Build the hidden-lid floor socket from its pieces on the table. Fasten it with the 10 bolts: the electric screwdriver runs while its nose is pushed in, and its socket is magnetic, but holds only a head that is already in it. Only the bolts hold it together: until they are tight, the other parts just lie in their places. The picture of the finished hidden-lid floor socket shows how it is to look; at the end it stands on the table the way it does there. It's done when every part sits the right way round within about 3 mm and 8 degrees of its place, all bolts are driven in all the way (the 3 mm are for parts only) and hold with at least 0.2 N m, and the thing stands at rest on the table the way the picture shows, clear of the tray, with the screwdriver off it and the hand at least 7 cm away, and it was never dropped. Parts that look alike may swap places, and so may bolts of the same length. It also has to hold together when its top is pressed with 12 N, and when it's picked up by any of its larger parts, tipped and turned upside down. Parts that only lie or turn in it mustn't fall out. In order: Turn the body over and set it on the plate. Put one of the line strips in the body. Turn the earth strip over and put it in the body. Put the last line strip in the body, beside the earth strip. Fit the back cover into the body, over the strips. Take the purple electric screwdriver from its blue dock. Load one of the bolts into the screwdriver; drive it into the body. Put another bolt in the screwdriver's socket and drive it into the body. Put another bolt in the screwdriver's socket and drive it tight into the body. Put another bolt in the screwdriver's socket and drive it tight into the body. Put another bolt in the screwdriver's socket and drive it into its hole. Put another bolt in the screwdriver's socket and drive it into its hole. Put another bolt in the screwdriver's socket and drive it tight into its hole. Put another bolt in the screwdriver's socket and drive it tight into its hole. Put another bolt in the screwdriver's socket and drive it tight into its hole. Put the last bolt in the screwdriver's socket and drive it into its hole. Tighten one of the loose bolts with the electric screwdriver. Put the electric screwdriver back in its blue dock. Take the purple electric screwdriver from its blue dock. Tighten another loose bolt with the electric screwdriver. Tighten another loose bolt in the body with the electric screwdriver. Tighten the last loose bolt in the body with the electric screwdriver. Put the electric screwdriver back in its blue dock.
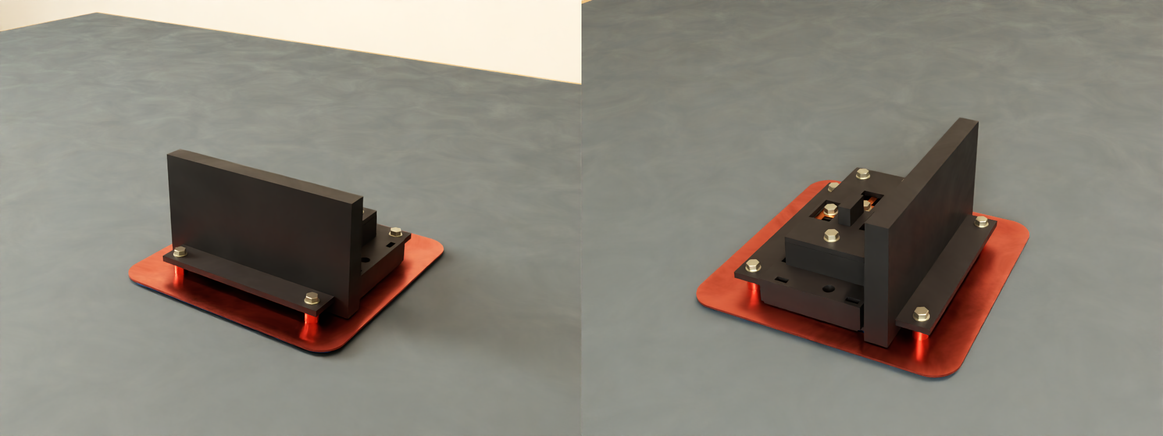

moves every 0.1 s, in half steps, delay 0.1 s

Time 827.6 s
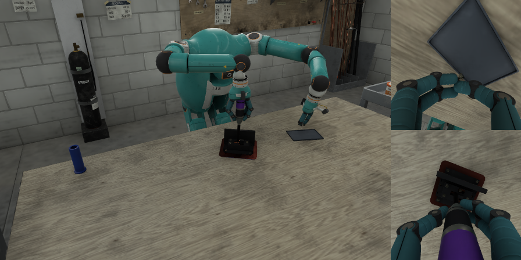C529 R542627508502600506598497520020t500480645i512515646m488520645e469570522 L627657546488597523437511423000t500506628i512494630m488496630e647586605

hold
hold
hold
hold
hold
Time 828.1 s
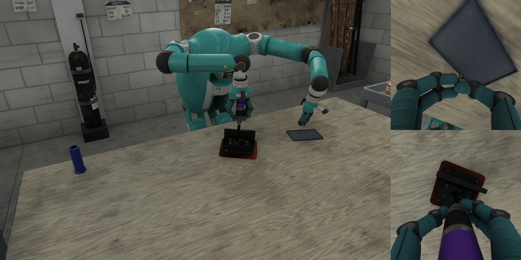C529 R542627508502600506598497520020t500480645i512515646m488520645e469570522 L627657546488597523437511423000t500506628i512494630m488496630e647586605

Rt500527486
hold
hold
hold
hold
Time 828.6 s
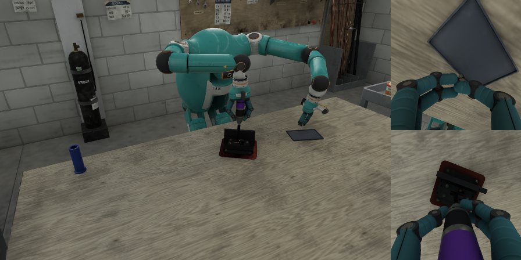C529 R542627508502600506598497520020t500480645i512515646m488520645e469570522 L627657546488597523437511423000t500506628i512494630m488496630e647586605

hold
hold
hold
hold
hold
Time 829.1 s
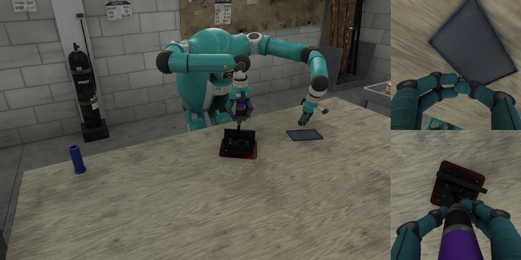C529 R542627508502600506598497520020t500480645i512515646m488520645e469570522 L627657546488597523437511423000t500506628i512494630m488496630e647586605

hold
hold
hold
hold
hold
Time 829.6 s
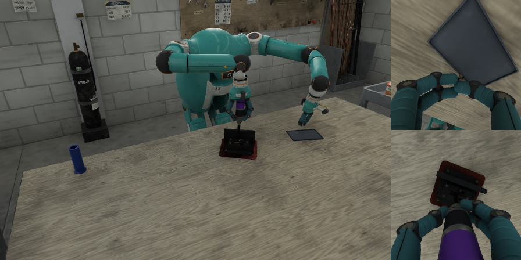C529 R542627508502600506598497520020t500480645i512515646m488520645e469570522 L627657546488597523437511423000t500506628i512494630m488496630e647586605

hold
hold
hold
hold
hold
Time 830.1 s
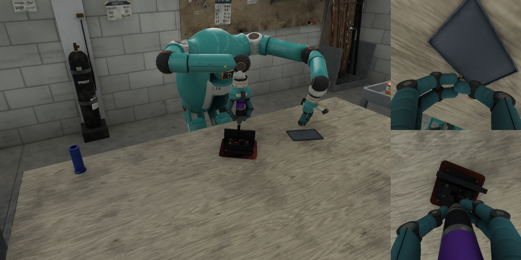C529 R542627508502600506598497520020t500480645i512515646m488520645e469570522 L627657546488597523437511423000t500506628i512494630m488496630e647586605

hold
Ri500483492
hold
R497510501
R497506501
